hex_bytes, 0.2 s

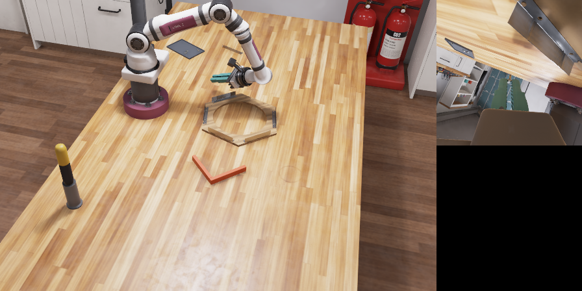R 9 1037 1557, -70 44 57, -47 32 -82, 6. Camera 1107, 1 66 75, 100 -2 0

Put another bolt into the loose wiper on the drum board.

83F8EF704A55767A9CFFF
